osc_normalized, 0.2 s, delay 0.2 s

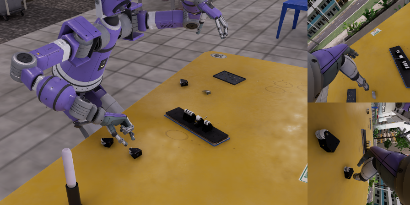R 483 -403 60, 71 -5 -71, 6 100 -1, 16, tips 15 25 125, 15 69 125, 7 43 74, -10 40 66. L 572 108 341, 0 0 -100, -100 0 0, 96, tips 15 12 123, 21 -106 124, 4 -106 125, -13 -107 122. Base. Camera 1266 -1398 905, -49 73 -48, 84 54 -3

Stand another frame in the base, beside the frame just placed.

[0.017, -0.001, -0.075, -0.011, 0.011, 0.022, 0.65, 0.000, 0.000, 0.000, 0.000, 0.000, 0.000, 0.000, 0.000, 0.000, 0.000, 0.000, 0.000, 0.000, 0.000, 0.000, 0.000, 0.000, 0.000, -1.00, 0.000, 0.000, 0.000, 0.000, 0.000, 0.000, 0.000, 0.000, 0.000, 0.000, 0.000, 0.000, 0.000, 0.000, 0.000]
